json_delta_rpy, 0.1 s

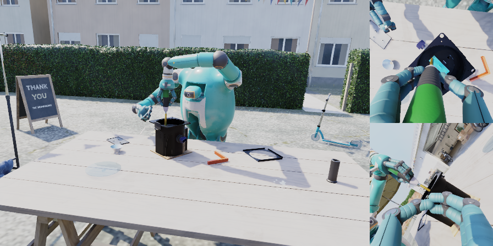R 402 -149 199, 34 94 4, 55 -17 -82, 0, tips 0 -4 128, 12 4 130, -12 4 130. L 416 15 296, 1 -4 -100, -54 84 -4, 26, tips 0 21 144, 12 -22 146, -12 -22 146. Base. Camera 1514 1064 587, -75 -61 -26, -64 77 3

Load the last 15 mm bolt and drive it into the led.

{"left": {"position": {"x": -0.2, "y": -0.1, "z": 0.4}, "grip": 0.09}}
